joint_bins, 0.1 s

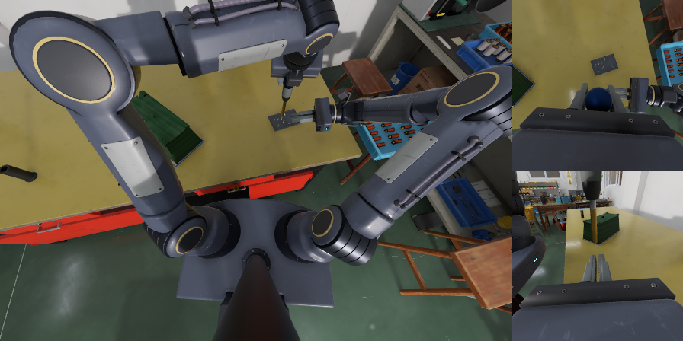R joints 22 39 5 99 53 75 38, 460 -118 967, 0 98 -21, 100 2 6, 4. L joints -31 33 28 82 -51 75 67, 464 -71 1118, 48 0 -88, 0 -100 0, 36. Torso joints 481. Base. Camera 31 1 1470, 39 2 -92, 5 -100 0

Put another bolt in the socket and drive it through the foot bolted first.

119 128 125 121 114 114 118 19 137 119 128 135 131 123 123 0 128 128 128 128
